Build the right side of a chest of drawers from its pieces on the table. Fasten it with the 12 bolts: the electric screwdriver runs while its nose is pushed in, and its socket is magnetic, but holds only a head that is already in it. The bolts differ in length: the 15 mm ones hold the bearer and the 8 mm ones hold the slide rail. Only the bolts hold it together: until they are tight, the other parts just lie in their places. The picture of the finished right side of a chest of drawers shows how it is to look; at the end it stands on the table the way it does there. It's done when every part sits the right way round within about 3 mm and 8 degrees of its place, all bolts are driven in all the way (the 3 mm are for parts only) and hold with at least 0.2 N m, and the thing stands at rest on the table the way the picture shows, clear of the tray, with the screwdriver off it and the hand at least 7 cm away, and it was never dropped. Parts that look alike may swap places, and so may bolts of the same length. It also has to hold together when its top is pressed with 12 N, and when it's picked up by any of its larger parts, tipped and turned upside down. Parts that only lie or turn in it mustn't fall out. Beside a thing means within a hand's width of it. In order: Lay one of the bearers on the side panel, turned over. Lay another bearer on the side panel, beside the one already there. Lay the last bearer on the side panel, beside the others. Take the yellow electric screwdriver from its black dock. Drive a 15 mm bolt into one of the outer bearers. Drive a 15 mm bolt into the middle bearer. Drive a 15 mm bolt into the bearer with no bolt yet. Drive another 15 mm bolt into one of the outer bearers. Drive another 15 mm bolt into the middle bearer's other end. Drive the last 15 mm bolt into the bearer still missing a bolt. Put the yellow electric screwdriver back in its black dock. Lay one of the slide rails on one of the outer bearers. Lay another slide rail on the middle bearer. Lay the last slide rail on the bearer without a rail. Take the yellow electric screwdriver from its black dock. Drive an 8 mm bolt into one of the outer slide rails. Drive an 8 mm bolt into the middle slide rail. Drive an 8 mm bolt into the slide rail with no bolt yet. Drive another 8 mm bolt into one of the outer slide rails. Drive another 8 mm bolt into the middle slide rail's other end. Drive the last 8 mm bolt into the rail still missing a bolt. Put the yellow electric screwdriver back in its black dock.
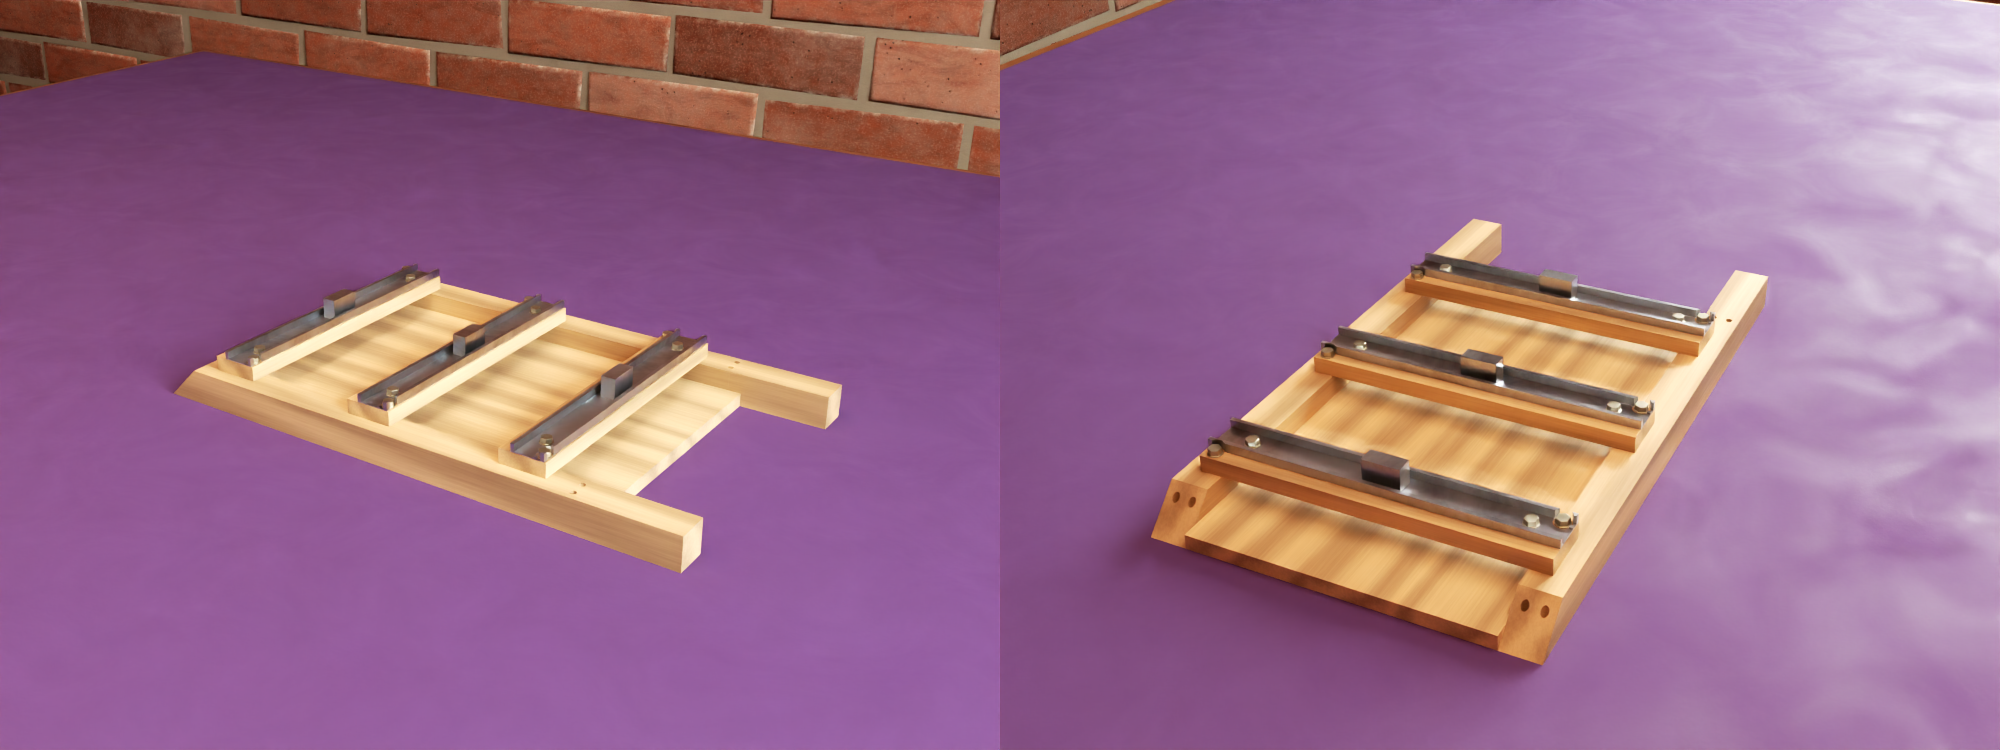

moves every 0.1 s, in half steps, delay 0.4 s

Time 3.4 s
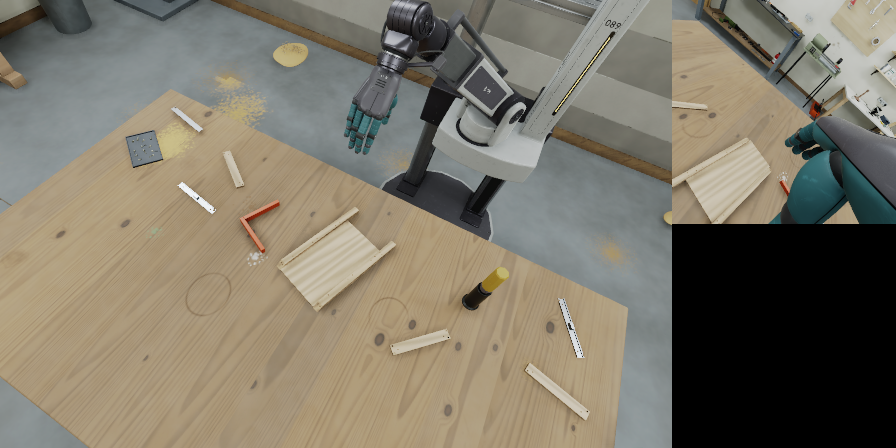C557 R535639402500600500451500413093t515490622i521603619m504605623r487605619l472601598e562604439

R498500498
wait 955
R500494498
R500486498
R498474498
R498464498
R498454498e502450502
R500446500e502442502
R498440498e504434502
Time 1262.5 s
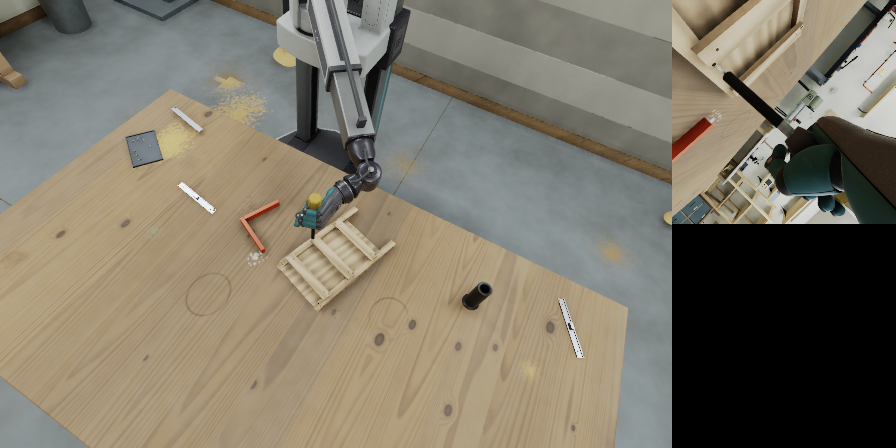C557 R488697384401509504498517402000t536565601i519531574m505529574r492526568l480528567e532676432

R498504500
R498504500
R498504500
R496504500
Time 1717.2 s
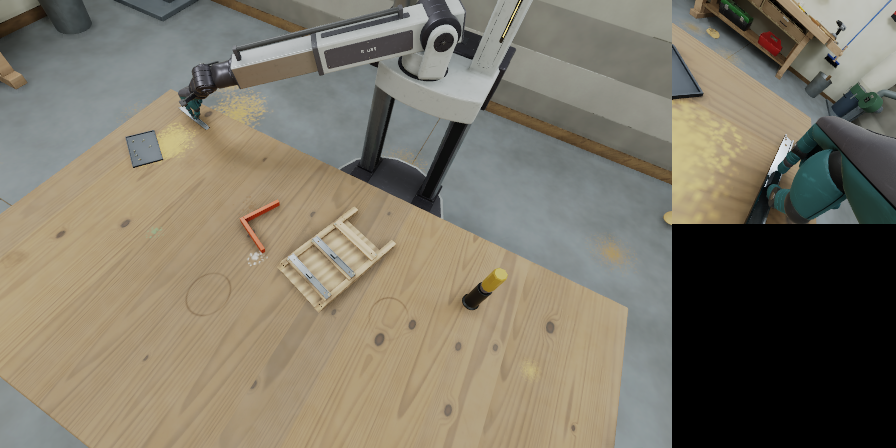C557 R390730513497600502425497566002t515534622i515565623m506536587r492531578l482532570e438675499

R500502498m500498496r500499496l502500496
Rt501510497m500498496r500499496l501499496
Rm500499496r500499496l501499496
Rm501499496r500499496l500499496
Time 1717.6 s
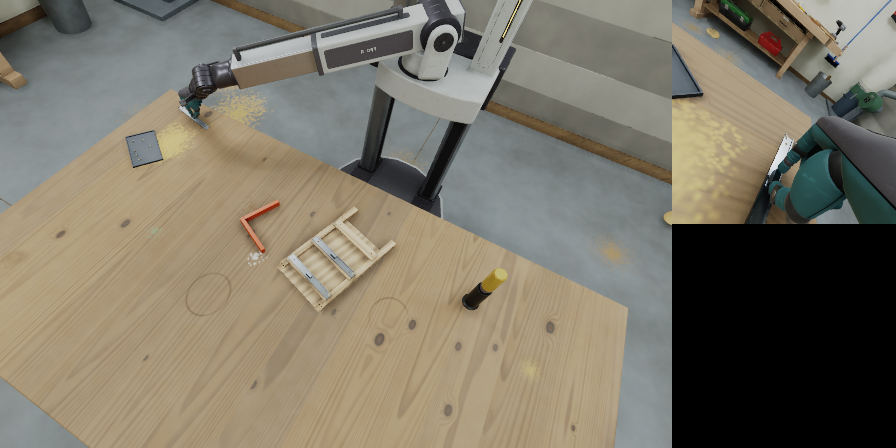C557 R390730513497600502425497566000t515537621i515564622m506534583r492530575l483531566e438675499

Rm501499496r500499496
R500502498m500499496r500499496
Rm500499496r500499496l500501499
Rm500500496r500500496
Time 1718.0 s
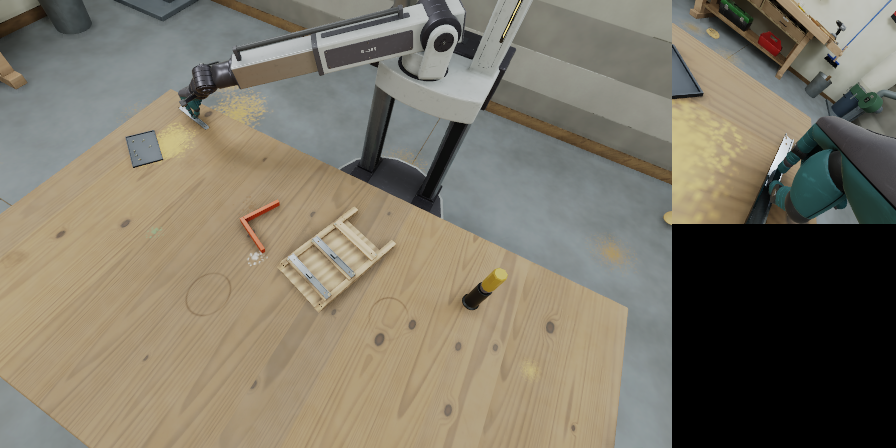C557 R390730513497600502425496566000t515537621i515564622m507533578r492529570l484530561e438675499

Rl500501499
R500500498m500500498l500501499
Rm500501498r500500497
R500502498t501505499i501494499m500501499r500501498l501500501
Ri501495499m500501502r499501500l501500503
Rm500500504r499501502l501500504
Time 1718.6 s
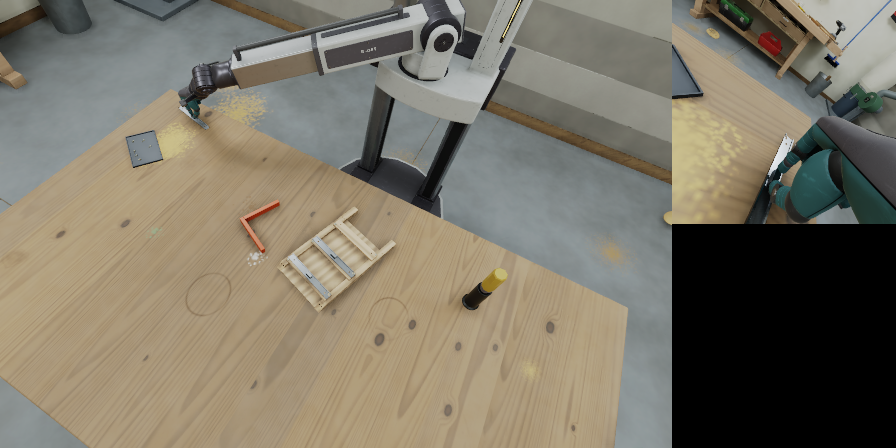C557 R390730513497600502425496566000t515537621i515564622m507532572r492528565l483531557e438675499

Rm500500505l500500504
Rr500500501l500500504
hold
hold
Rm500500501r500501500
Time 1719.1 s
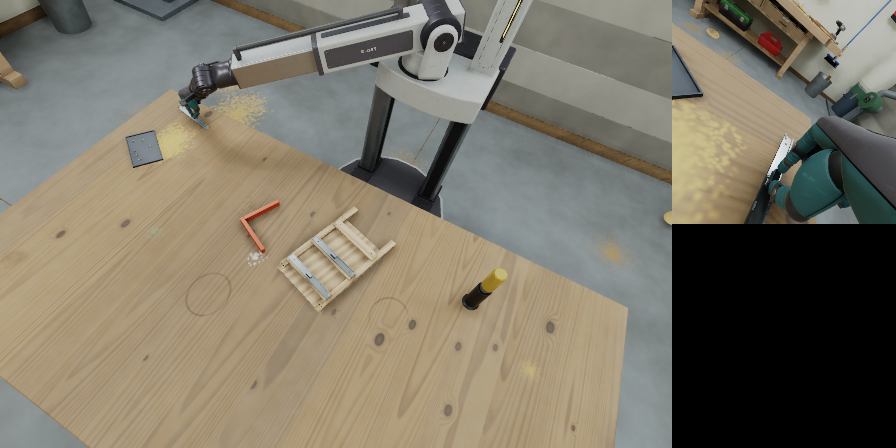C557 R390730513497600502425496566000t515537621i516564622m507533574r492529567l483531559e439675499

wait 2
R500500498
R500478498
R500452500
R500434500t500503499r500500499
R498432502t500503499i500498500m500500499r500499498l501500500
R500516498t500504498i500497499m500500498r500499497l501500499
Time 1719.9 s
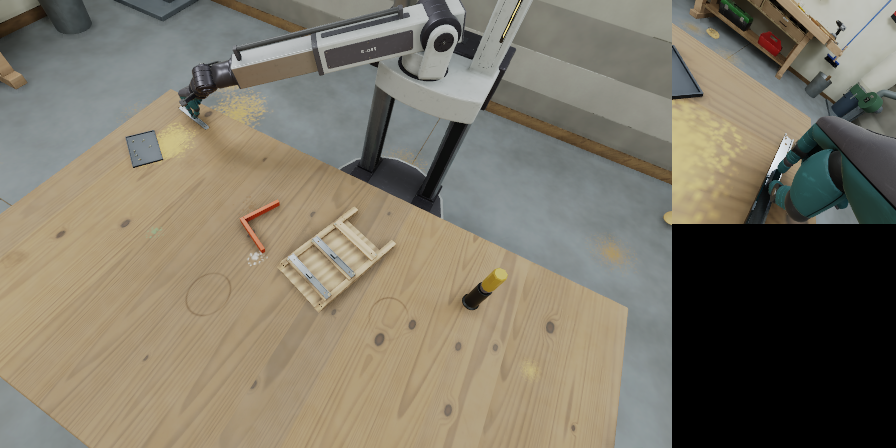C557 R390730513497600502425497566000t516538621i516563622m507533577r492530569l483531562e439673499

Rt500505498i500495499m500500497r500499496l501500498
R500526496t500508498i501493498m500499496r500500496l501500497
Rm500499496
Rt500508498i501493498m500499496r499500497
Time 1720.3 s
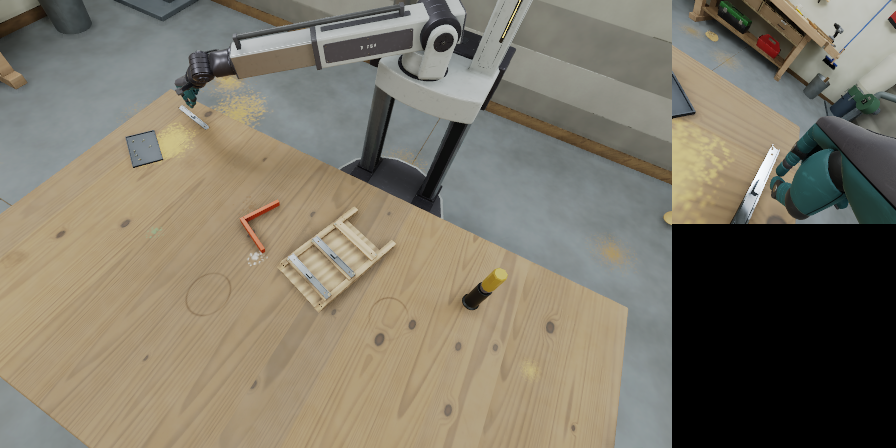C557 R389717514497600502425496566000t516542620i516558621m507533576r492530569l483531561e439666499

Rt500508498i501493498r499500497l500500499
Ri501492498m500500498
Rt501509497i502491497
Rt501510497i502490497
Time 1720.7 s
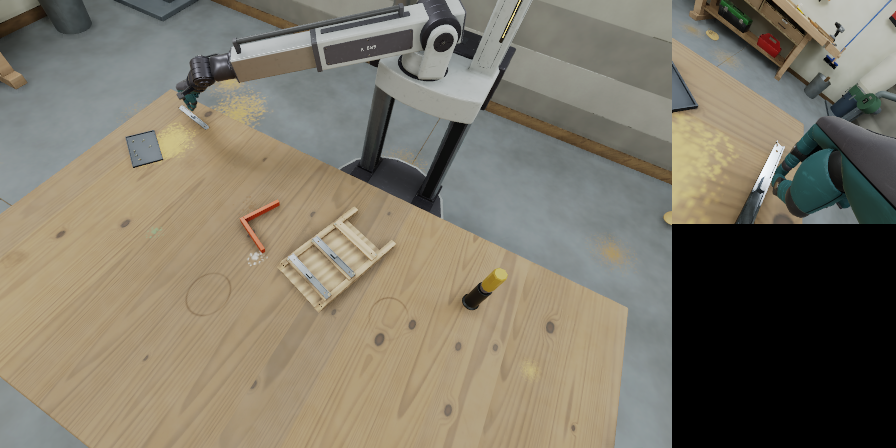C557 R390723514497600502425497566000t516545620i517556621m507533572r492529565l483531558e439669499

Rr500500499
hold
Rt500510496i501489497
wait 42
Rt500504498i501495499m500499501r500500502l501500502
Rt500491500i500506501m500501506r499501506l501501509
Rt499480501i498514502m500501509r499502513l500501509
Rt499480501i498515502l500502511
Rm499503508l500501507
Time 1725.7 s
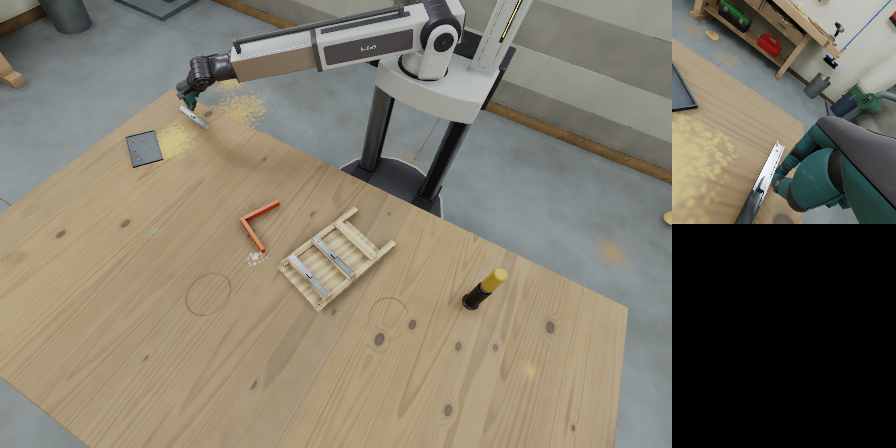C557 R390724514497600502425497566000t516545621i517556621m507534571r492529564l482531557e439669499

Rt500494500m499502507r500501503
Rm500501503l500501502
Rm500500502
Rm500500502
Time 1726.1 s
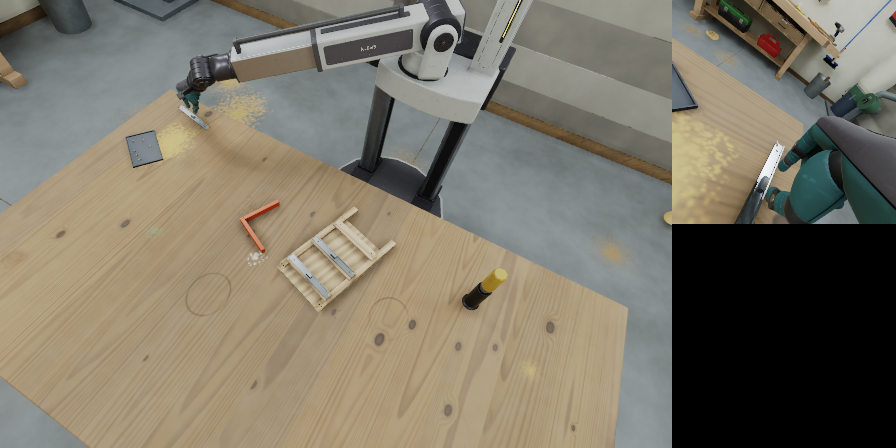C557 R390724514497600502425497566012t515526622i515570623m507535581r491531577l482532568e439669499

Rl500500501
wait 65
R500502498
R498512496
R496522496
R496528496
R496528496
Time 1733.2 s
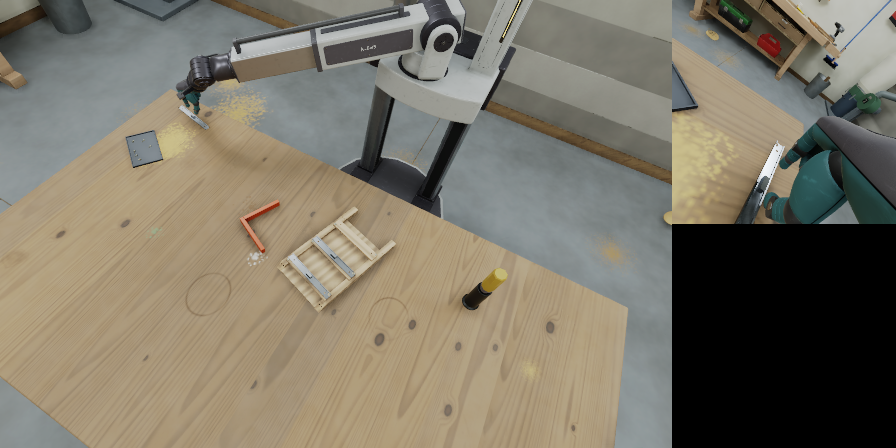C557 R390724514497600502425497566015t515524622i515571623m506536587r491531579l482532570e439669499

R498518496
hold
hold
hold
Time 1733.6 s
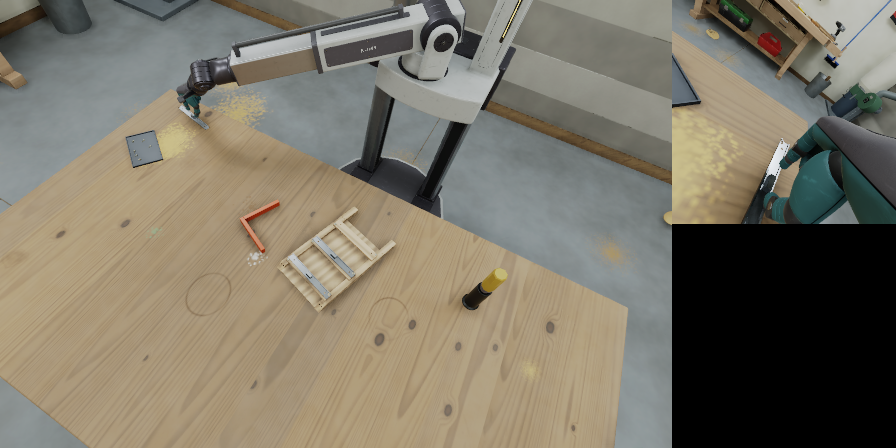C557 R389728513497600502425497566015t515524622i515571623m506536587r491531579l482532570e438674499

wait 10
R500502498
R502504498
R502506498
R500506498
R500504498
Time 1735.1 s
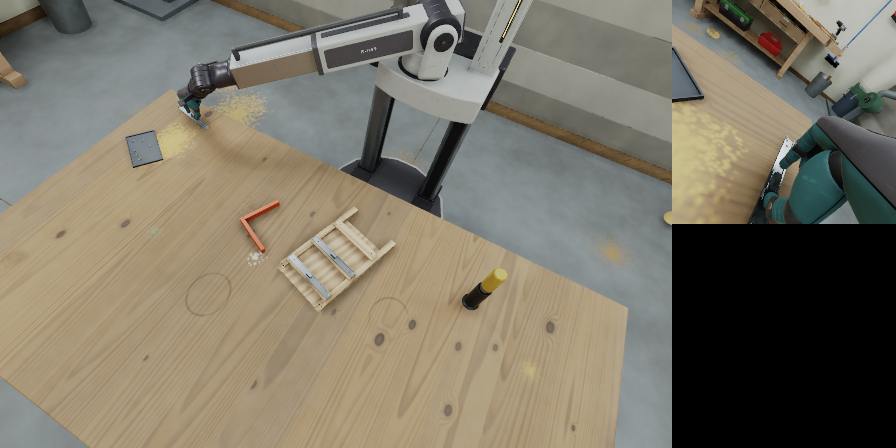C557 R389730513497600502425497566015t515524622i515571623m506536587r491531579l482532570e438675499

R500500498
hold
hold
hold
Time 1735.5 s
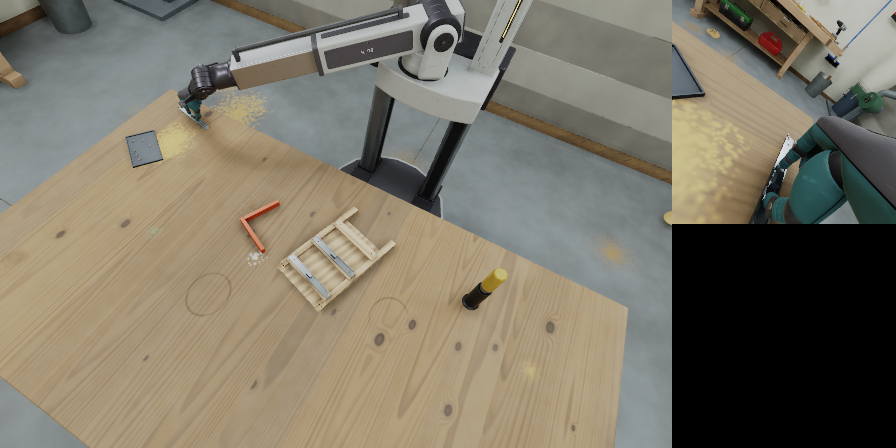C557 R389731513497600502425497566015t515524622i515571623m506536587r491531579l482532570e438675499

hold
hold
Rt501501500
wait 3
R500500500t500503500i500494499
Rt500505500i501491499
Ri501493499
Rt500504500i500499500
Rt500504500i500505501
Rt500504500
Rt500505500i500503500
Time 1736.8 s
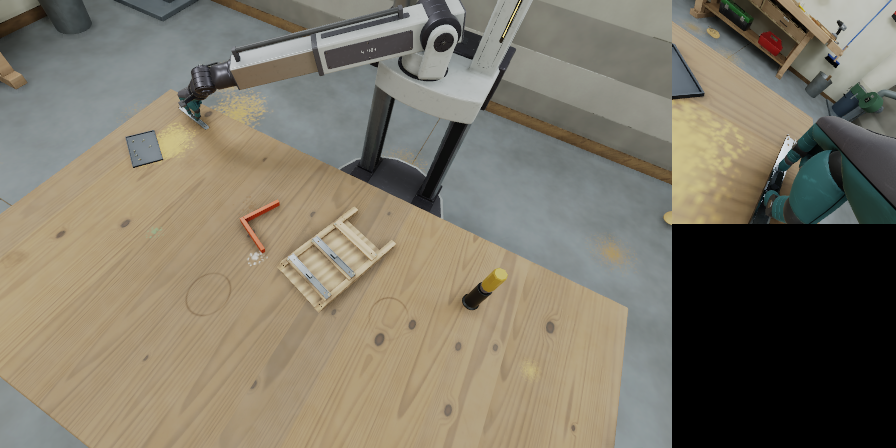C557 R389731513497600502425497566008t515527622i515565622m506536587r491531579l482532570e438675499

Rt500505500
Rt500505500
Rt500502499i500498500r500500499
Rt500506497i500493499m500499498r500499497l501500498
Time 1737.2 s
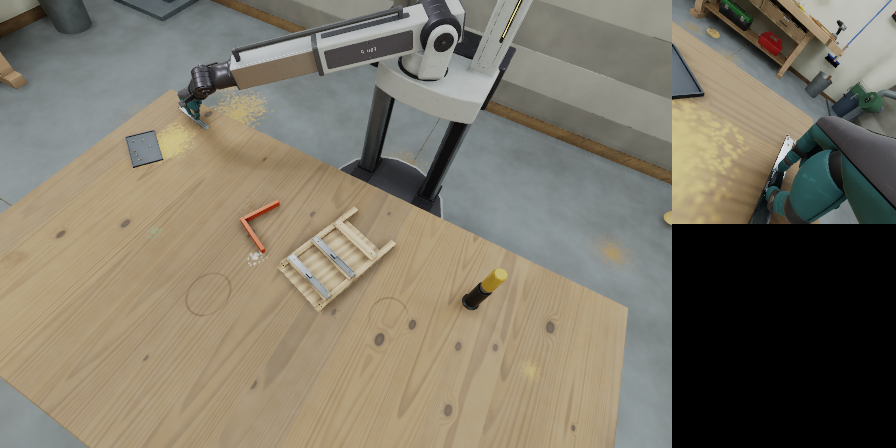C557 R389731513497600502425497566006t515532622i516568623m506536587r491531579l482532570e438675499

Rt501509496i501489498m500498496r500499496l501499496
R500500498t501510496i501489498m500498496r500499496l502499496
Rm500498496r500499496l502499496
R500500498m500498496r500499496l502500496
